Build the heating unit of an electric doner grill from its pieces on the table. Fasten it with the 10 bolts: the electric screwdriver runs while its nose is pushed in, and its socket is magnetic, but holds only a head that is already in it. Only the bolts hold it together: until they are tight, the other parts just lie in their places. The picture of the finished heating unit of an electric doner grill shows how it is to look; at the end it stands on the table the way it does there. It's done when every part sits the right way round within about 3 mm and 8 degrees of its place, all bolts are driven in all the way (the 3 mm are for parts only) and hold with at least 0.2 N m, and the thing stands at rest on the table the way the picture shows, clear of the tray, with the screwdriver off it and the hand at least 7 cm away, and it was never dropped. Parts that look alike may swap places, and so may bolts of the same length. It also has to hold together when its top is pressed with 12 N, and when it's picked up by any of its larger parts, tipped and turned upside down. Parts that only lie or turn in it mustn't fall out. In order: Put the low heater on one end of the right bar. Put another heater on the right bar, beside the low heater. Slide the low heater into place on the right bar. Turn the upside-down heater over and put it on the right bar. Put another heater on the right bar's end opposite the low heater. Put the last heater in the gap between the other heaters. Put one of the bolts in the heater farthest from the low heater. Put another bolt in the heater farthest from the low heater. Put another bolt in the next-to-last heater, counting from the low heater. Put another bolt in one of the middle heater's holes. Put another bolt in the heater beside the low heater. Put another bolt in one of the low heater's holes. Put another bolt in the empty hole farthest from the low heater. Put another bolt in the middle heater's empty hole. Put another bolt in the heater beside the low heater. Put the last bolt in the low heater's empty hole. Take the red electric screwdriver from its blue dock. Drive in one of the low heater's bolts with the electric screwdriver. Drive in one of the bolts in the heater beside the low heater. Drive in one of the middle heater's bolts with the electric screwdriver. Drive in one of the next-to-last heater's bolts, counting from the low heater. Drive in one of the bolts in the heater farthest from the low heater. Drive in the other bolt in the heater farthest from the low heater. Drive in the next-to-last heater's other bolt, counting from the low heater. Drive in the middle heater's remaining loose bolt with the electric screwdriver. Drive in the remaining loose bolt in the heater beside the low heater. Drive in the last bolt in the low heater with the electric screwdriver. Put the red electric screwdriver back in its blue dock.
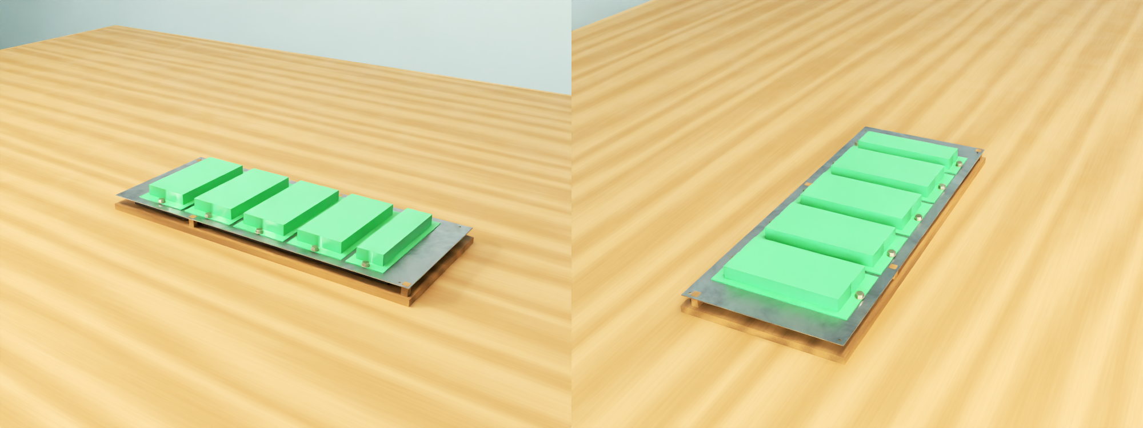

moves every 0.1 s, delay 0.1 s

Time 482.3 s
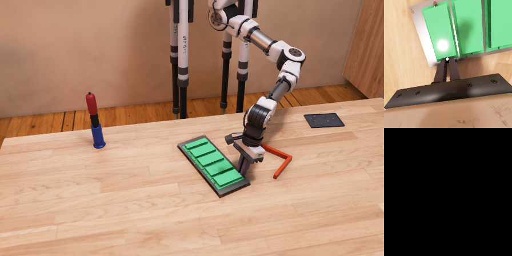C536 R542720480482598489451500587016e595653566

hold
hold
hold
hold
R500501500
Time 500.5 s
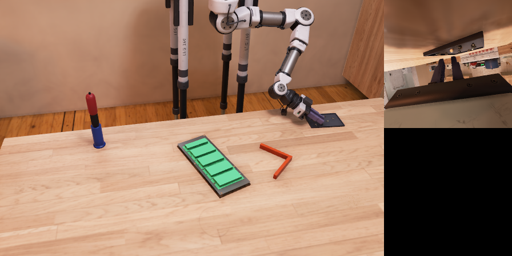C536 R638719559583547471533499594017e621638643

R501508500499505499504
R500506500500503500500
R500503500
hold
hold
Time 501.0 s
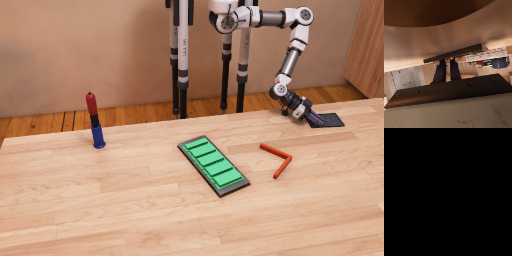C536 R639721559582546465539500592011e621638644

R500501500500500500489
hold
hold
hold
hold
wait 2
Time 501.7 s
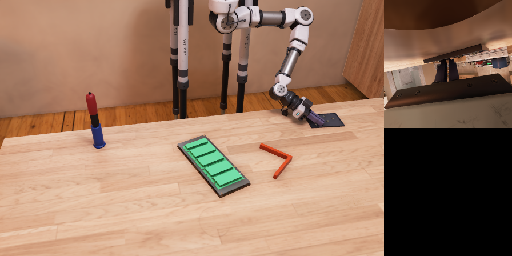C536 R639721559582546465539500592006e621638644

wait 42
R500496501
R499487502
R493478497502499504500
R483474489504497510500
R471480481507496518500
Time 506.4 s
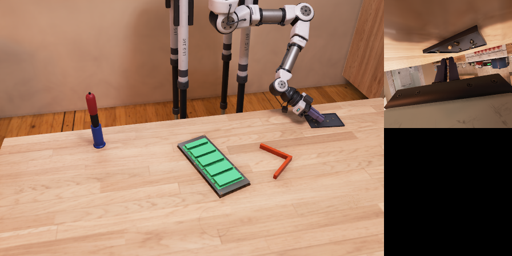C536 R636714558579552468538500593006e621632644

R462490476509495523500
R455496472509494527500
R452498470509494528500
R450498470509494529500
R448497470508494529500
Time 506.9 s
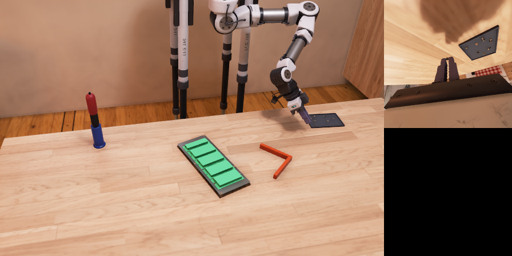C536 R614711544550585485528500596006e623629629

R446497469507492527500
R446498468506491525500
R446499468504490523500e495520461
R448498469503489521500
R449498469501487518500
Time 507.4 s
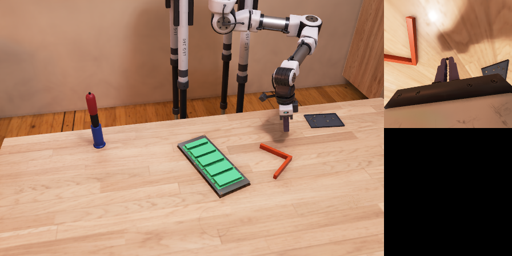C536 R586709528511599498513500599006e621638609

R449499467500486515500
R450500465500485512500e486517462
R451499464499484510500
R451499465498483508500e483511462
R451499465498482507500
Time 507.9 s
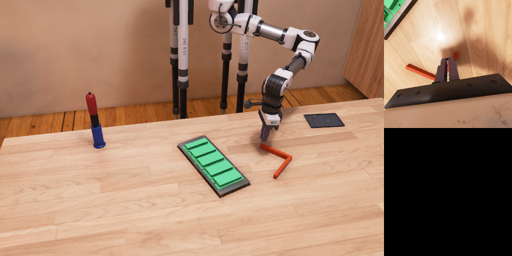C536 R561708511490600498485501599006e613647590

R452498465498481506500
R453498466498481505500e477507465
R457504469498482505500
R464511473497485504500
R475517481498490503500
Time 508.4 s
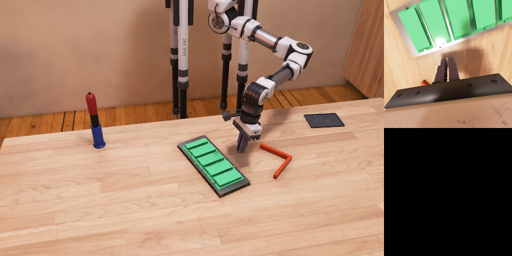C536 R539710494483598491455501589006e602652573

R487519491499495501500e492509493
R496516498
hold
R500502500
hold
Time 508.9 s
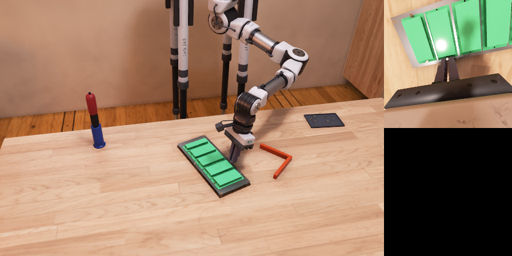C536 R535716492483598489451501587006e600655571

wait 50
R500502500
R500505500
R500507500
R500506500
R500504499
R499503499
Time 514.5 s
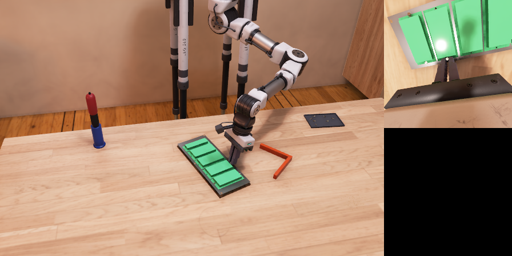C536 R535718492483598489451501587006e599656571

hold
R499501500
R500501500
R501501500
R502501500
R503502501
R501502502
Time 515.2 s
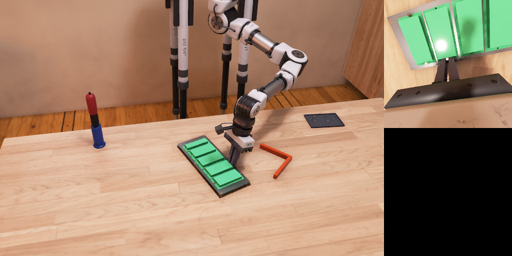C536 R535718492483598489452501587006e599657571

R499502502
R498501500
R499500499500500500500
R500500498
R500501499
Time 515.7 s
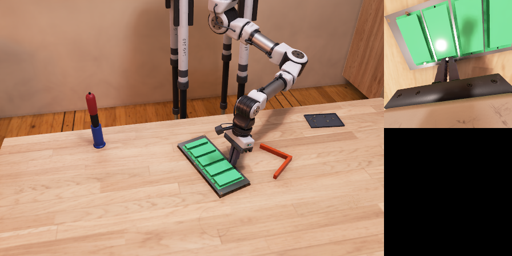C536 R535719492483598489451501587006e599657571

R500502500
hold
R500501501
hold
R500501500
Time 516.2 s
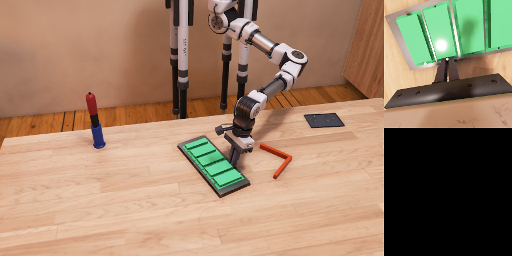C536 R535720492483598489451501587006e599657571

R500501498
R500501499
R501501500
R501502501
hold
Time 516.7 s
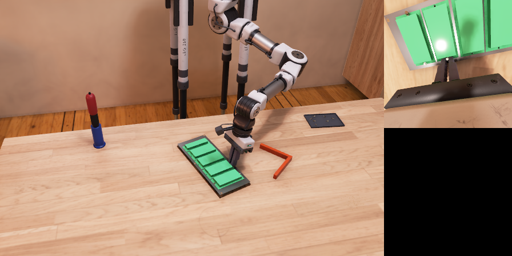C536 R535720492483598489452501587006e599658572

R500501501
R500502501
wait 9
R500501500
hold
hold
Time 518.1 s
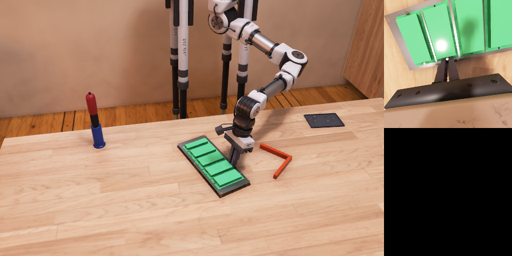C536 R535720492483598489451501587006e599658571

R499501500
R499501499
R500501499
R501502499
R501502500
hold
R500502500
R499502500
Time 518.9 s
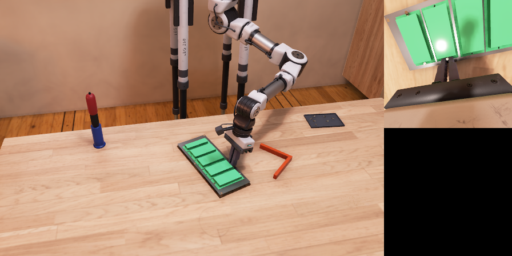C536 R535720492483598489451501587006e599658572

R499502499
hold
hold
hold
R500502500
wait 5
R499502500500500500515
R500502500500500500510
Re500497499
hold
hold
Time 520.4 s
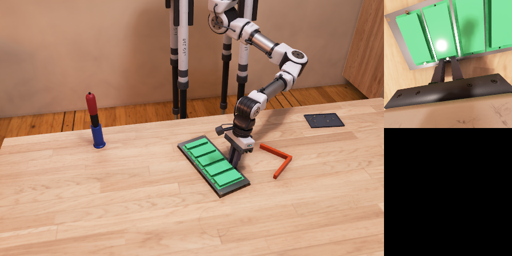C536 R535720492483598489451501587016e599657571

R499501500
hold
hold
hold
hold
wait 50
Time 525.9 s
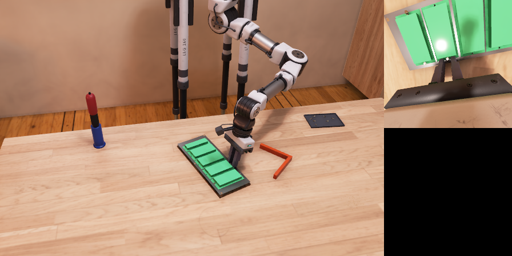C536 R535720492483598489451501587016e599657571

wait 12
R500494501
R503486503500500500504
R513477508500503500500
R524474514500508500500
R535480522500513500500e523488528
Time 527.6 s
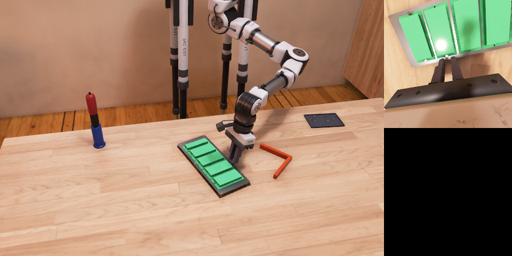C536 R538714494483598489454501589020e603654575

R541491528500517500497
R544497532500519500500
R543499534501520501500e521497540
R542500535501519500507
R541500534501519499500
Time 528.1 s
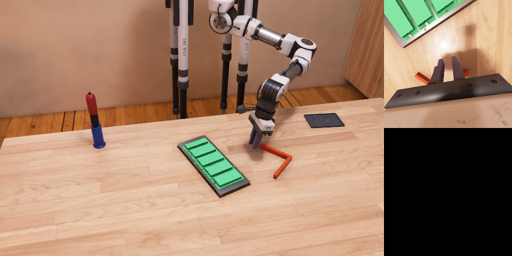C536 R559709509480598495483501599017e614651594

R544499534501518498500
R548498533501517496500e513489537
R549499533500515493500
R548500532499514491500
R548501532499512489500e507484537
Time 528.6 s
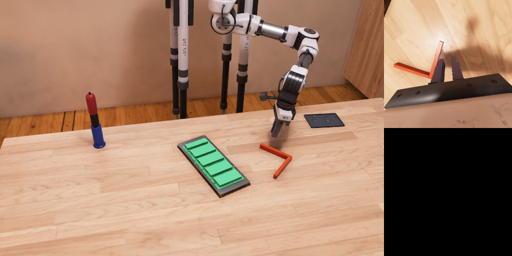C536 R582709526486599501513501599017e621647614

R548502532498510486500
R549503531497509483500
R549504530496507481500
R550503530494505479500e500483542
R550502531493504477500
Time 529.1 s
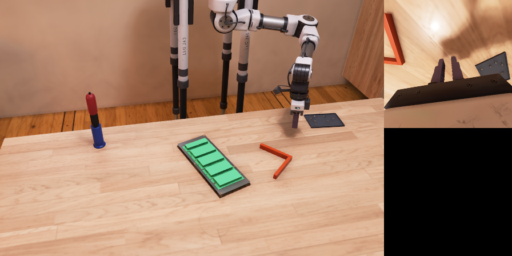C536 R607710542513599496529500596017e622639634

R550501531492502475500
R549500530492501473500
R548501529491500472500
R548501529491500472500
R548501529491499472500
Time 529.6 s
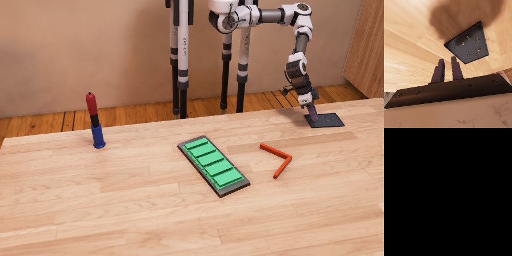C536 R632711558555581482532500595017e618636654

R546500529491500472500
R540504525492500476500
R532509520493500480500
R520515511496500487500
R509518505498500494500
